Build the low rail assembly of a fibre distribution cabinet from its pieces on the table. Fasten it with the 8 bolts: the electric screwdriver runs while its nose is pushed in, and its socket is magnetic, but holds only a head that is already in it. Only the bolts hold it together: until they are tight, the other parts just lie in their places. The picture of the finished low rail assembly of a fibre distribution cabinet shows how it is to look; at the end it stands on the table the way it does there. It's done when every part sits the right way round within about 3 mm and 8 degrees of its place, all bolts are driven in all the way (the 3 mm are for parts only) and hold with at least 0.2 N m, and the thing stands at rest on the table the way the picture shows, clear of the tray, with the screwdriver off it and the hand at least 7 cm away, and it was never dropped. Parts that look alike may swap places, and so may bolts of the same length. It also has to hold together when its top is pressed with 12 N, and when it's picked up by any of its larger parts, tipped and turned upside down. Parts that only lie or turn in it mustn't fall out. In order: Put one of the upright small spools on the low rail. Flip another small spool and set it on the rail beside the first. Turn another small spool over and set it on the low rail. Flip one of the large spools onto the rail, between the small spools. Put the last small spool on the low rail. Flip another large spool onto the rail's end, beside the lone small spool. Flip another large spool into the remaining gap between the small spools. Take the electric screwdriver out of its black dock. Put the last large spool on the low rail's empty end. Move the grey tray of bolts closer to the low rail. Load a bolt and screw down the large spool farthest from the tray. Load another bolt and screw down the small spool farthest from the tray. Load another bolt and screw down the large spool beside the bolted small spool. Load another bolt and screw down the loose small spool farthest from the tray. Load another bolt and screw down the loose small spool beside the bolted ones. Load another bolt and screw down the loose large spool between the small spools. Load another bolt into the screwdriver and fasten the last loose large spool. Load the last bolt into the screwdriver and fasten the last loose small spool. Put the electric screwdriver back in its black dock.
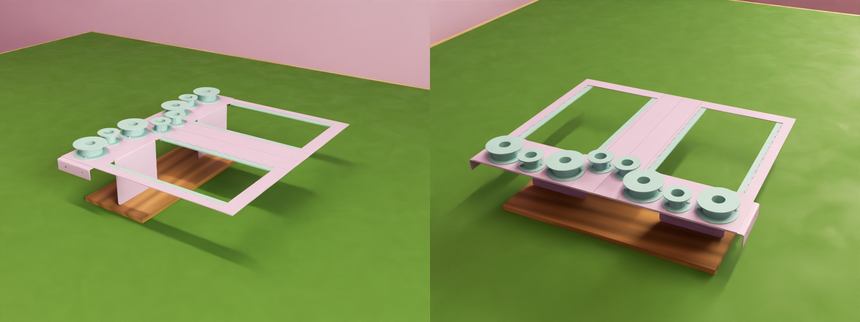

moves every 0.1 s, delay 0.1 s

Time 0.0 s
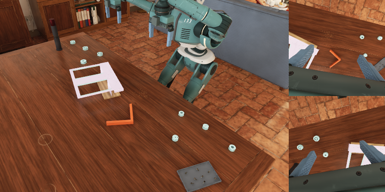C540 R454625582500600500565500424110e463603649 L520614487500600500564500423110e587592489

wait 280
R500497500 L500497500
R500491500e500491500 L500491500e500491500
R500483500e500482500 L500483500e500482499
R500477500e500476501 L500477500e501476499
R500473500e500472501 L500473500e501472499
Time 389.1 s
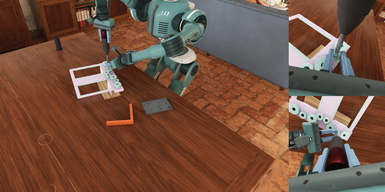C540 R446639536501600500410500544038e430574608 L447675537433550555564499577017e532608465

R501502500 L498503501
R500502500 L500503500
R500502500
R499503500
hold
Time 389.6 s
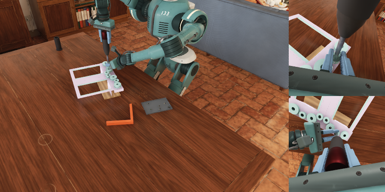C540 R446640536501600500410500544038e430575608 L446676538433550555564500577017e531609465

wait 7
R499500500
R499499500
R499499500
R499499500
hold
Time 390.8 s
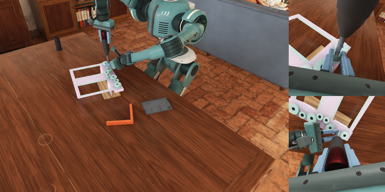C540 R446640536501600500410501544038e430575608 L446676538433549555564500577017e531609465

R499499500
hold
R500499500
R500500500500500501500
hold
R500501500
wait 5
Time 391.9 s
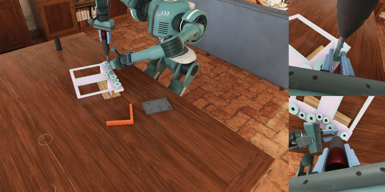C540 R446640536500600500410500544038e430575608 L446676537433549555564500577017e531609465

hold
hold
R500500499
R500499499
R500499500
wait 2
R500500500
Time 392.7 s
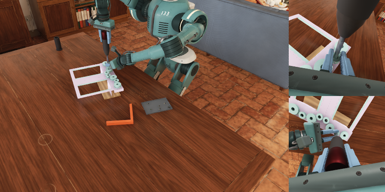C540 R446640536500600500410500544038e430575608 L446676537433549555564500577017e531609465

hold
R500501500
R500502500
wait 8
R499500500
R499499499
hold
hold
hold
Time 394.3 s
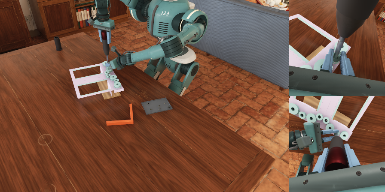C540 R446640536500600501410500544038e430575608 L446676538433549555564500577017e531609465

R500500500
R500501500
hold
R499502500
R499503500
hold
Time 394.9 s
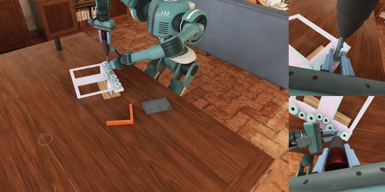C540 R446640536500600500410500544038e430575608 L446676537433549555564500577017e531609465

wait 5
R500501500
R500500500
R500499500
R499498500
Re501497501
R500499500
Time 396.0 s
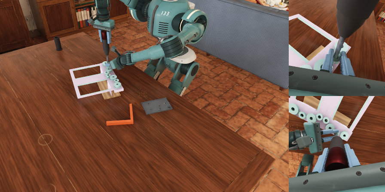C540 R446640536501600500410500544038e430575608 L446676537433549555564500577017e531609465

hold
hold
R500500500
hold
R500501500
R499501500
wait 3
